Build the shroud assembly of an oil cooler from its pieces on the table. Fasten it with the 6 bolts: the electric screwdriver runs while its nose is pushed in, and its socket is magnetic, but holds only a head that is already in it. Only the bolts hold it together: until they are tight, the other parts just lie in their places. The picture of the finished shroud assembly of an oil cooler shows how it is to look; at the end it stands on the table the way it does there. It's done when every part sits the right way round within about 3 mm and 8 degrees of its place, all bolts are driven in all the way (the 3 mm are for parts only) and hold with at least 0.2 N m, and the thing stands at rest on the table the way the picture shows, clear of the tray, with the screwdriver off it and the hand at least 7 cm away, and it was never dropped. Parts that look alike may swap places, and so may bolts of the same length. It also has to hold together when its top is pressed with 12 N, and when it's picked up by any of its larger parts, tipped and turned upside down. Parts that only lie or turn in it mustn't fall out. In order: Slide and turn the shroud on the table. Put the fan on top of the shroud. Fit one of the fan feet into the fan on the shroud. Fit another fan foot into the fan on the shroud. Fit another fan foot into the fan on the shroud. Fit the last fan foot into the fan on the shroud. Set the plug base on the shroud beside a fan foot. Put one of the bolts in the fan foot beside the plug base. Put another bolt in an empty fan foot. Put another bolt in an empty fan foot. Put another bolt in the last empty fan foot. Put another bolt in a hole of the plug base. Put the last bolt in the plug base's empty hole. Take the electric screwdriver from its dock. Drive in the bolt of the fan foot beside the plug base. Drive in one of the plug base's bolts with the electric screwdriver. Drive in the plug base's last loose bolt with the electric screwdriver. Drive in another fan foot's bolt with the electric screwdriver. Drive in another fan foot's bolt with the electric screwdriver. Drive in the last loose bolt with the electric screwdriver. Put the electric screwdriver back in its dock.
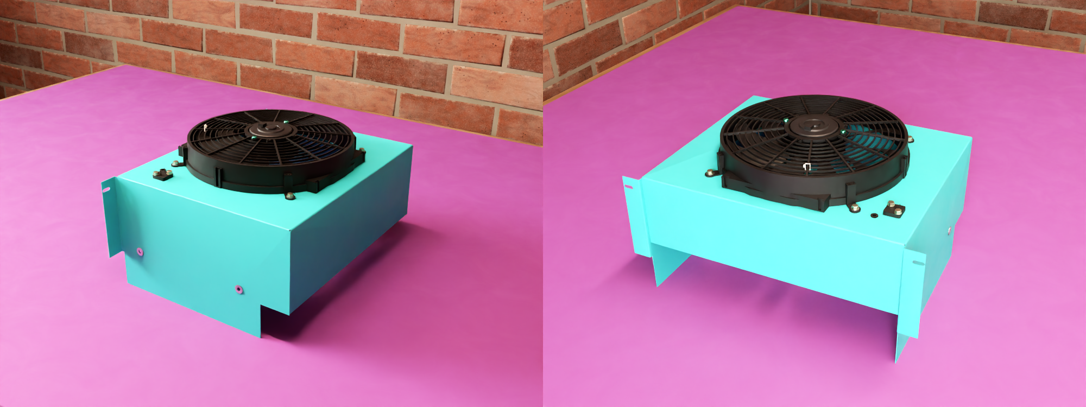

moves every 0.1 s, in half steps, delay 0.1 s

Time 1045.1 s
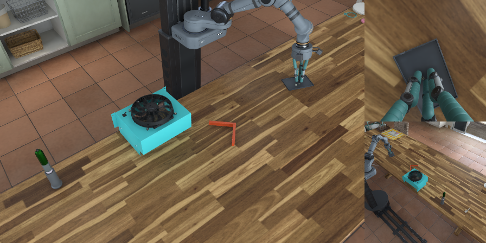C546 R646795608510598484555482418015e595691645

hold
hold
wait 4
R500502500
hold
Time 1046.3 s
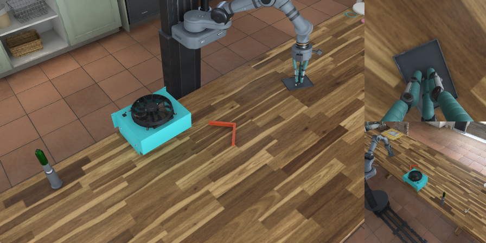C546 R646796608510598485555482418015e595692645

R500502500
R500502500
R500504500
R500500500
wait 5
R500500500500500500491
hold
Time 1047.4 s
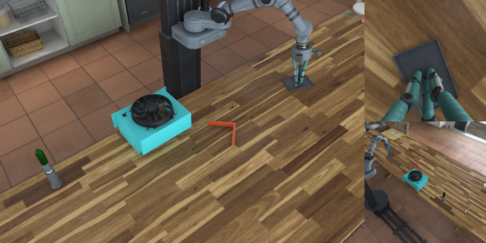C546 R645796608510598485555482418015e595692645

hold
R500502500
hold
hold
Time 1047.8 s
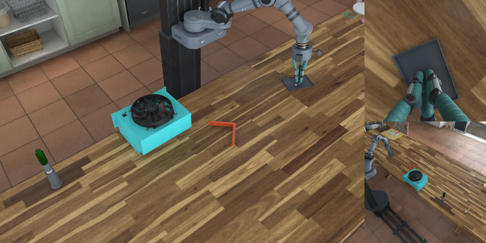C546 R645796608510598485555482418009e595692645

hold
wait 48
R500498500
R500496500
R502490500
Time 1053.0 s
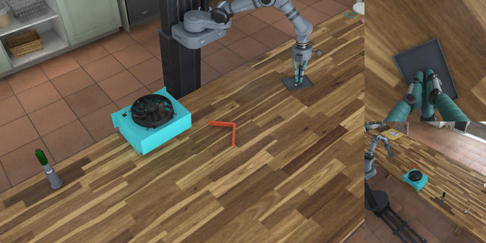C546 R645796608510598485555482418008e595692645

R502484500
R500482500
R498484498
R498490498
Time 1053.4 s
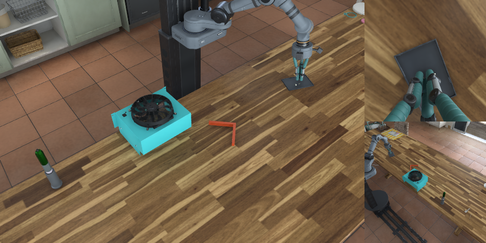C546 R645793608510598485555482418008e595690645

R500496500
hold
hold
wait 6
R500488500
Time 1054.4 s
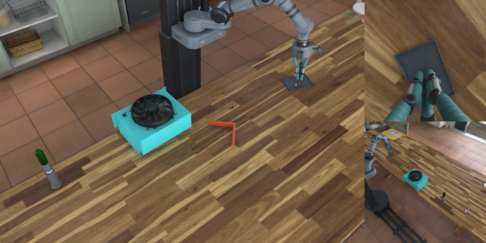C546 R645792608510598485555482418008e594689645

R500476502
R498478500
R498492500
hold
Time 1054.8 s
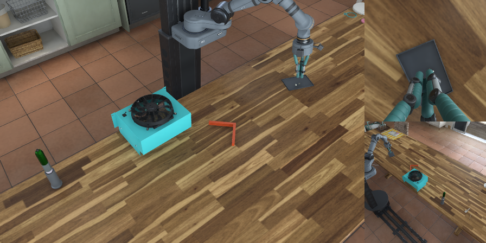C546 R645788609510598485555482418008e593688646

hold
hold
B500505500
B500516500
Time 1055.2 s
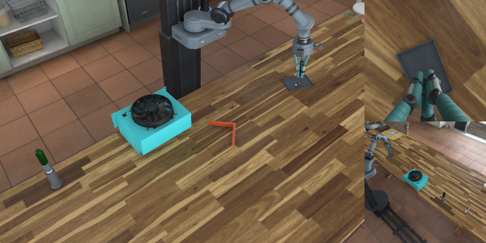C546 R645788608510598485555482418008e593688646

B500531500
B500544499
B500553499
B501557499
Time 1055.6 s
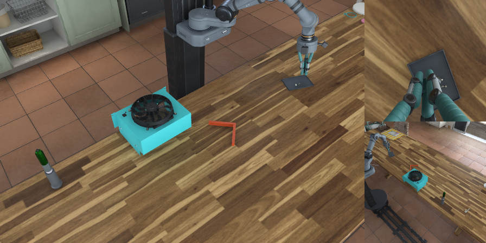C546 R654788615510598485555482418008e602688653

B501558499
B499555499
B499548500
B501538500
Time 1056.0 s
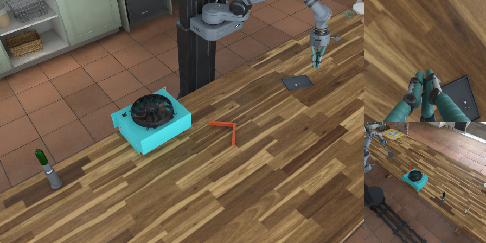C546 R675789630509598485554482418008e623688668

B501525500
B499510500
hold
hold
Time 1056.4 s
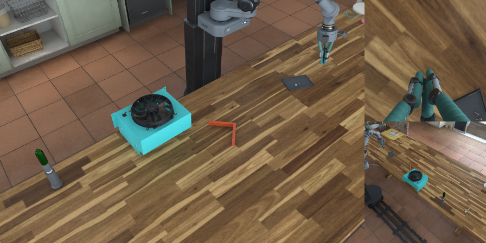C546 R685789637509598484554482418008e632688675

hold
hold
hold
hold
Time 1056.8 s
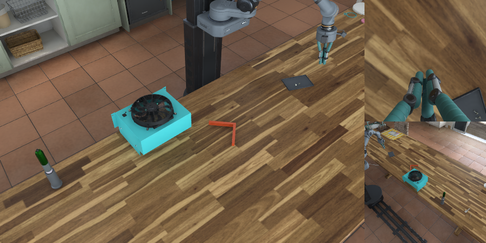C546 R684789637510598485554482418008e632688674

hold
hold
hold
hold
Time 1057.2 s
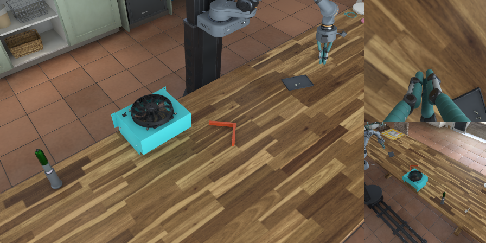C546 R684788637510598485554482418008e632688674

R498500502
R493498503
R474494496
R450492486
R429488475
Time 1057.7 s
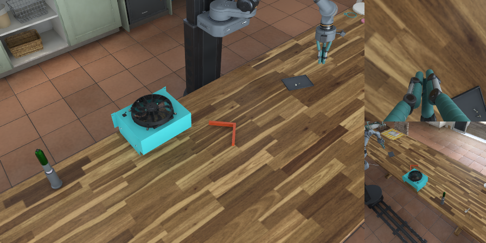C546 R682788637510598484554482418008e630686675

R414486468
R406486469
R403486472
R403486470
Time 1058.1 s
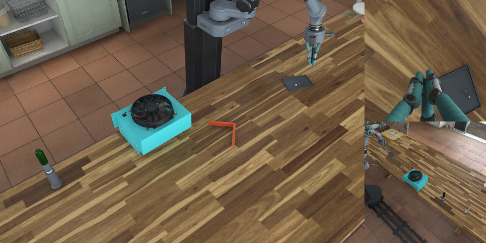C546 R664785630510598484554481418008e619677672

R406486469
R404486466
R402486466
R402486468
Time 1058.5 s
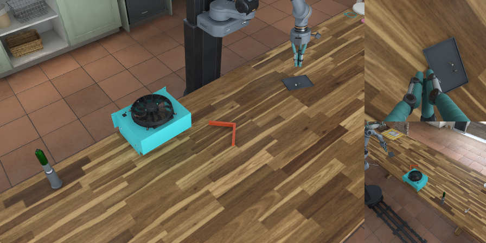C546 R643782624510598484554481418008e606670669

R404484468
R406484469
R406484467
R406484465
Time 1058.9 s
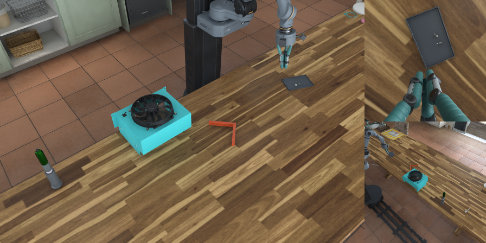C546 R621778617510598484554481418008e592666666

R406484467
R406484469
R403486470
R404488468
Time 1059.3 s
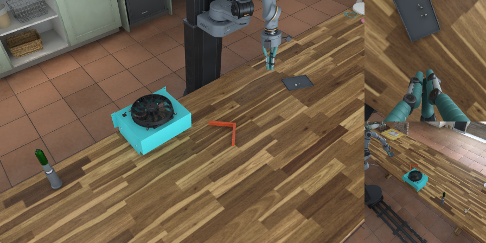C546 R600775609510598485554482418008e579663663

R404488468
R404486466
R404482466
R404482464
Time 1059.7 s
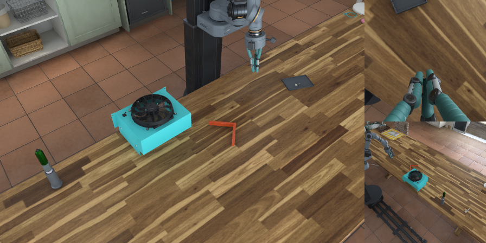C546 R579772602510598485554482418008e567662659

R407486463
R407488463
R405486463
R404486464494502501500
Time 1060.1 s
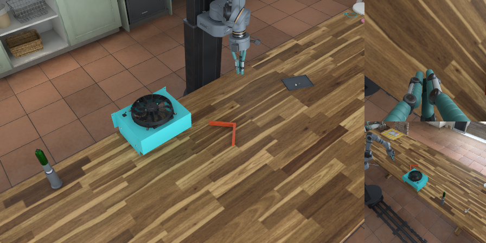C546 R558768594510598485555482418008e555663654

R404486464486506500500
R406484465476514498500
R406482465468518497500
R406480465464520498500
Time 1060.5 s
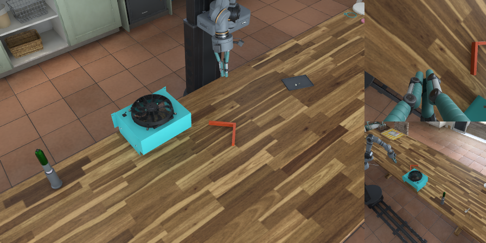C546 R537765586510596475550474418008e544663653

R403480462462522498500
R405480463462522498500
R406480465464522498500
R408482465464522498500e470508495
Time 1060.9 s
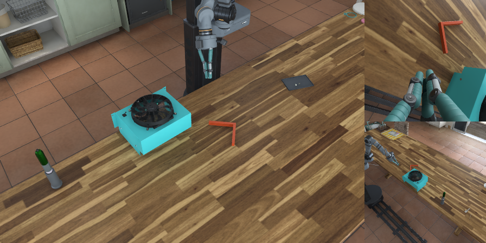C546 R517761578506586449537450421008e534662658

R407482463464522498500
R407480461462520496500
R403480462461516494500
R401478462459514491500
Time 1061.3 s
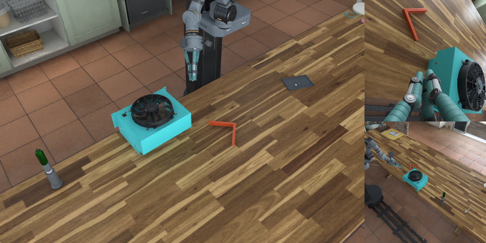C546 R496757570498569428523430432008e526665655

R402476464457514489500
R402474464457514489500
R402476464459514489500
R404478464457514489500
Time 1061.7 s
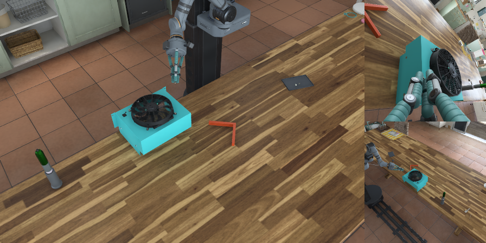C546 R475752563495545411511412455008e509674651

R406480465455514489500
R418486469461512490500
R442496472473508494500
R467504479485504496500
